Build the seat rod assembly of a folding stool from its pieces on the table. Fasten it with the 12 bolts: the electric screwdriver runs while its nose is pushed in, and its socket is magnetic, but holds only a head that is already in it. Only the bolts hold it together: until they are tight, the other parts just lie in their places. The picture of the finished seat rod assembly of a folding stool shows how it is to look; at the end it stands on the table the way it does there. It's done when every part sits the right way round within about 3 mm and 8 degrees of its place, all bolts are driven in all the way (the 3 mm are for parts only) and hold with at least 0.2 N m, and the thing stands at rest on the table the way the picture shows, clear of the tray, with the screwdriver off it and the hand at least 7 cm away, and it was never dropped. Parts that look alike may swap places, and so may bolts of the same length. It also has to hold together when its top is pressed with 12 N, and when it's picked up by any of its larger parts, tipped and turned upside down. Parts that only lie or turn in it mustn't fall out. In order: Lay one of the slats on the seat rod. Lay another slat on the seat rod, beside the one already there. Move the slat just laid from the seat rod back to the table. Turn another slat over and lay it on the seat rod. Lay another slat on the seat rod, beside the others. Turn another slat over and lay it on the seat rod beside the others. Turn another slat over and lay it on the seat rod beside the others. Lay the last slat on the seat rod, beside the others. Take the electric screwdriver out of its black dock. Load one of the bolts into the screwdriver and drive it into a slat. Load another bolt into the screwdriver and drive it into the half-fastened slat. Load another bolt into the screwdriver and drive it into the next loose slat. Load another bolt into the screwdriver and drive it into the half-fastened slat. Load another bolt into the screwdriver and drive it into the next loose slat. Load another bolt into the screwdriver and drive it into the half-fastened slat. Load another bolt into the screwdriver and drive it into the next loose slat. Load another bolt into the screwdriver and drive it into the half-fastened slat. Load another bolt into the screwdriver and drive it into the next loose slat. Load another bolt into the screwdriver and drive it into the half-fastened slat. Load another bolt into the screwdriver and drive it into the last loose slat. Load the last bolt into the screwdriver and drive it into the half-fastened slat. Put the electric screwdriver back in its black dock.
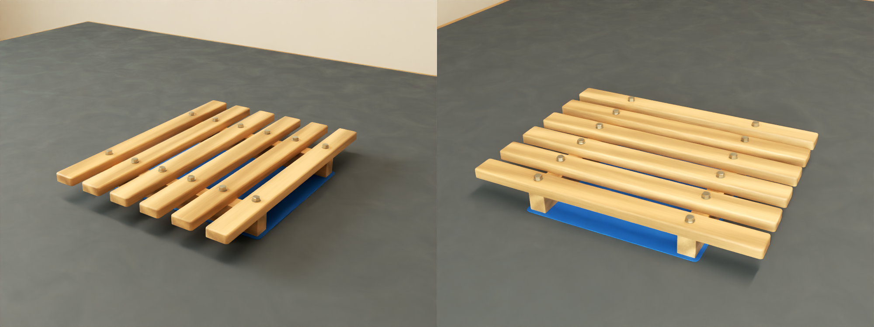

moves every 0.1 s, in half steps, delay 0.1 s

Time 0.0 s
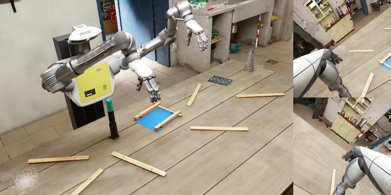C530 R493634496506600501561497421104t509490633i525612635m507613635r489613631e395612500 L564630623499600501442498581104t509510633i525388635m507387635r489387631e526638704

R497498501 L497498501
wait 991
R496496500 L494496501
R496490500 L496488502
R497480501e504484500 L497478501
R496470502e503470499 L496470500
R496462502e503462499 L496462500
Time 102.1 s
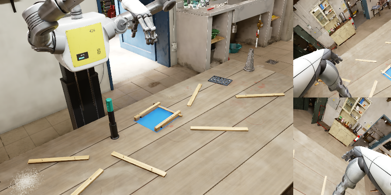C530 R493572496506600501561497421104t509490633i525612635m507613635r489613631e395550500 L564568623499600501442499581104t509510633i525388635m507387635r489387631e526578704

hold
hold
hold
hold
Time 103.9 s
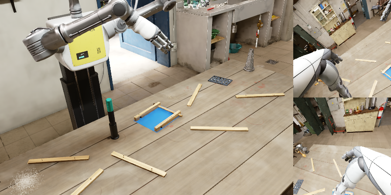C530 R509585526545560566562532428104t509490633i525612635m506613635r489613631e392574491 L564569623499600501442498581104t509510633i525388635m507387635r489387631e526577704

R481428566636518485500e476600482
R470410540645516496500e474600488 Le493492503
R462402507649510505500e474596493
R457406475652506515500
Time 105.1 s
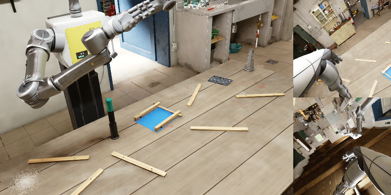C530 R496553509587460470530492595104t509490633i525612635m506613635r489613631e371622487 L564569623499600501442498581104t509510633i525388635m507387635r489387631e526577704

R464534434576492530500e459508497
R457520437558498528500e457492493
R449514443544500528500e450480492
R435518439538504529500e439478492
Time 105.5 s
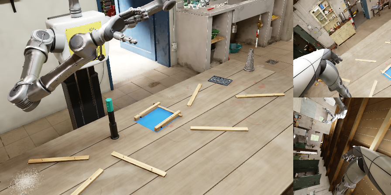C530 R489564490593510465533438571104t509490633i525612635m506613635r489613631e361624487 L564568623499600501442498581104t509510633i525388635m507387635r489387631e526577704

R412546427542508539500e418484497
R382592417551516550500e397500508
R359628419559524557500e387516520
R352642434557532556500e393522529
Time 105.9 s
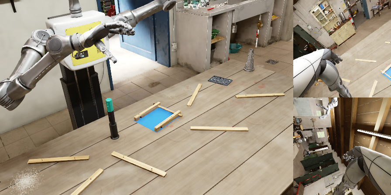C530 R470577474583547469556431546104t509490633i525612635m506613635r489613631e343621487 L564568623499600501442498581104t509510633i525388635m507387635r489387631e526577704

R354636449554536553500e405518534
R360622462549536550500e416514534
R368606477542536546500e426506531
R373592487537536543500e434502529
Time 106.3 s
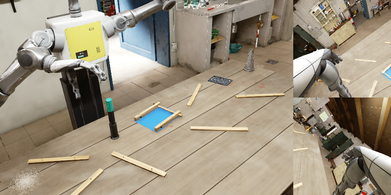C530 R441605463555581478583445508104t509490633i525612635m506613635r489613631e321626494 L564568623499600501442498581104t509510633i525388635m507387635r489387631e526577704

R382576495533534538500e442496527
R393560500528530534500e452492524
R407548504523526531500e461492520
R422536507519524526500e470492517
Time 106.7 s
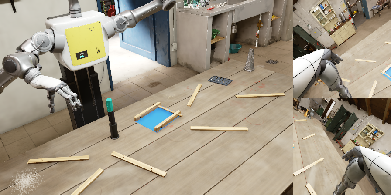C530 R411626462523597493593477471104t509490633i525612635m506613635r489613631e307627501 L564568623499600501442498581104t509510633i525388635m507387635r489387631e526577704

R438526508513520520500
R453518506509514515500e483492508
R469512504507510512500
R484506502
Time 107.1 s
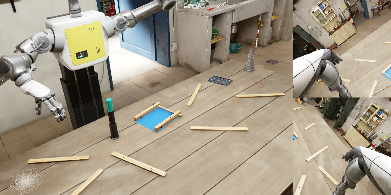C530 R396633463507600502590494456104t509490633i525612635m506613635r489613631e300626505 L564568623499600501442498581104t509510633i525388635m507387635r489387631e526577704

hold
hold
hold
hold
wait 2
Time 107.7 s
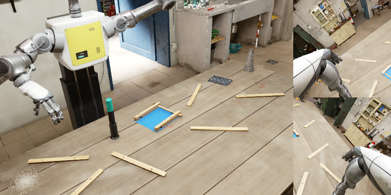C530 R394634463505600503589497454104t509490633i525612635m506613635r489613631e299625505 L564568623499600501442498581104t509510633i525388635m507387635r489387631e526577704

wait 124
B501504500
B502514500
B503527500
B504538500
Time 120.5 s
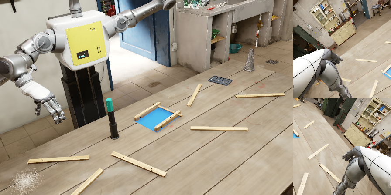C530 R396634464505600504589497454104t509490633i525612635m506613635r489613631e302625506 L565568623499600502442498581104t509510633i525388635m507387635r489387631e528577705

B506548500
B507556500
B507561500
B507563500
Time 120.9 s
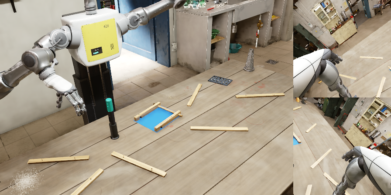C530 R417634477505600504589497454104t509490633i525612635m506613635r489613631e319625516 L587568636499600501442498581104t509510633i525388635m507387635r489387631e546577716

R496498502 L496496502 B508562500
B507560500
B506554500
B506546500
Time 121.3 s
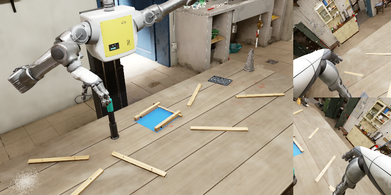C530 R440634491505600503589498454104t509490633i525612635m506613635r489613631e342625531 L610568650499600501442498581104t509510633i525388635m507387635r489387631e569577730

B505536500
B503524500
B501511500
hold
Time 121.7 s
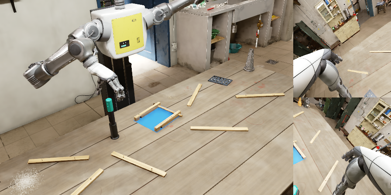C530 R452634498504600503589498454104t509490633i525612635m506613635r489613631e356625539 L622569658498600501442498581104t509510633i525388635m507387635r489387631e583576738

hold
hold
hold
hold
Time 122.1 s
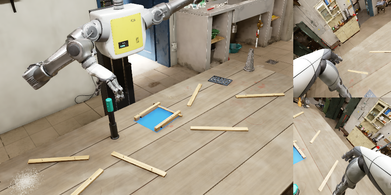C530 R451634497505600504589497454104t509490633i525612635m506613635r489613631e356625539 L620568657499600502442498581104t509510633i525388635m507387635r489387631e583577738

hold
hold
hold
hold
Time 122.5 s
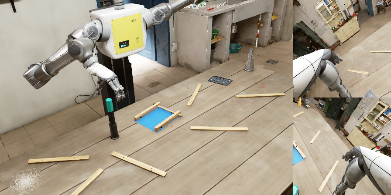C530 R451634498505600503589497454104t509490633i525612635m506613635r489613631e357625539 L621568657499600501442498581104t509510633i525388635m507387635r489387631e583577738

hold
hold
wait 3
Li499500500m500503500
Li497500500m499521497r499514501
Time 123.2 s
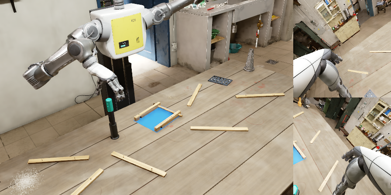C530 R451634498505600503589497454104t509490633i525612635m506613635r489613631e356625539 L621568657499600501442498581104t509510633i525388635m507387635r489387631e583577738

Li494500500m499551481r499542493
Li493500500m500559454r500565465
Lm501541451r501554446
Lm501515465r502527452
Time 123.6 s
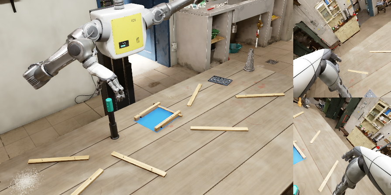C530 R451634498505600503589497454104t509490633i525612635m506613635r489613631e356625539 L621568657499600501442498581081t509510633i519388635m505438616r487431623e583577738

hold
Lr501501492
Lr500499495
hold
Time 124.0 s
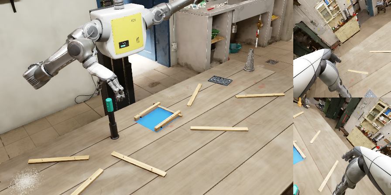C530 R451634498505600503589497454104t509490633i525612635m506613635r489613631e356625539 L621568657499600501442498581073t509510633i517389635m506453581r490458574e583577738

hold
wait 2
Ri498500500m499490500r500496501
Ri495500500m499463491r499475499
Ri493500500m499441467r499439478
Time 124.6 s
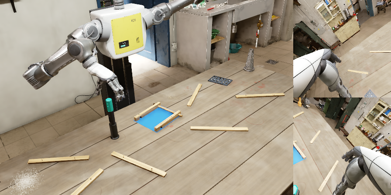C530 R451634498505600503589497454104t509490633i524612635m506611635r489613631e356625539 L621568657499600501442498581073t509510633i517389635m506453581r489457571e583577738

Ri494500500m501449450r500436450
Rm501472460r502460444
Rm501492477r502489462
Rm501499491r501499488
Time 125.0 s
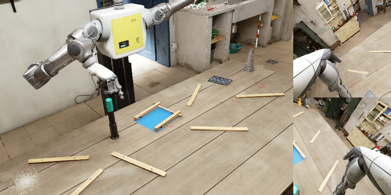C530 R451634498505600503589497454074t509490633i517612634m506549589r489543587e356625539 L621568657499600501442498581073t509510633i517389635m506453581r489457571e583577738

Rm500500495r500501496
Rr500501498
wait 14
Rt500503501i499496501 Lt500497501i499501500
R504502505501502498500t501506501i499491501 L494508494500502500500t501494501i499504501
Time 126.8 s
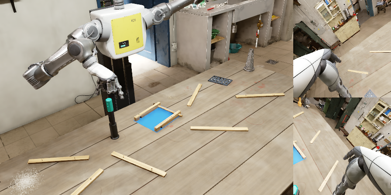C530 R451634498505600503589497454073t509490633i517612634m506547580r489544571e356625539 L621568657499600501442498581073t509510633i517389635m506453581r489457571e583577738

R512508508501506498500t501509501i499489501 L491522480500504500500t501491500i499507500
R526516512500510496500t502510500i500489500 L487540461498506499500t502490500i500508500
R541524517503514492500t501509499i500490498 L480556442498510499500t501490500i500507499
R552530519504520491500t501509499i500489495 L477568433498512499500t502490498i500507499
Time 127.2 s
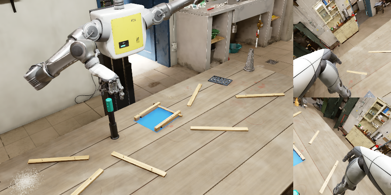C530 R453635499506600504587497452061t510498634i516602635m506547580r489544571e358627539 L620572654499600502443498582061t510502634i516397636m506453581r489457571e583577738

R555534521504522491500t502509496i500490492 L475572432497512501500t502490495i500508496
R551532521504520491500t502510493i500490490 L478564438497510501500t502490492i500510493
R543526518503516492500t503510490i501490493 L481552448497508501500t502490490i500510490
R534522517502514494500t502510492i500496497 L483544456496508500500t502490493i500510492e492462495
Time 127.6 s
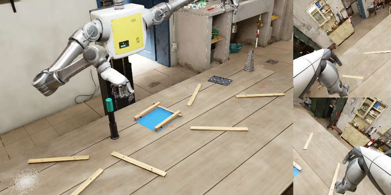C530 R465642503513599506579493439041t512510632i516587629m506547580r489544571e366636538 L616587639499600502451498587043t512489631i516408633m506453581r489457571e583574737

R536524518503516492500t501504496i500501500 L483546456496508500500t502491496i501510495e521522478
R548530521504520491500t500504501i501495498m500500499r500500499 L482560443496510500500t500498502i501504500m500500499
R560534525504522491500t500513500i502484495m500500497r500500497 L482572429496512500500t500489499i502513496m500500497r500499497
R565536525502522489500t502525495i505474490m500500496r500500497 L478574427498512499500t502478492i504522490m500500496r500500497
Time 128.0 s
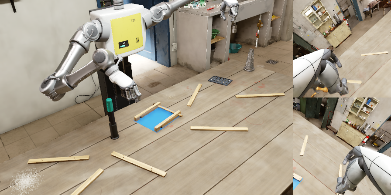C530 R474648506519598506570491430029t515520623i516582624m506547580r489544571e374644538 L612597628499600501456499590024t515477622i517421624m506453581r489457571e586576733

R562538526502522489500t502525491i504477491r500500497 L474572429498512499500t503472488i505525487r500500497
R559538526505524489500t500498499i499506504m500500503r500500502 L473570431497512498500t499504500i498494503m500500502r500500502
R558540528505524489500t497486502i496518508m500500502 L476572430496512500500t497517505i497483508m500500502r500500503
R560540529504524491500t496481503i496521507m500500502 L476574430497512501500i497482508m500500502
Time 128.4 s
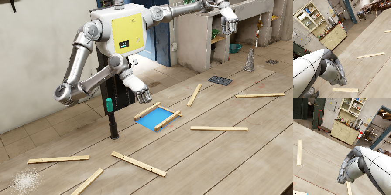C530 R489656511527596505557488418000t519542618i521556615m507547576r489544568e388656541 L608614612499600500465500593000t519456616i521443614m506453577r489457568e595593719

R561540527504524491500t498489501m500500501 L476574430498512499500i498492502m500500502
R563540524502522489500 L477574428497512498500i499498500
R561538523503522488500 L479574429497512498500m500500501
R560536525505524489500m500500501 L478572431498512499500
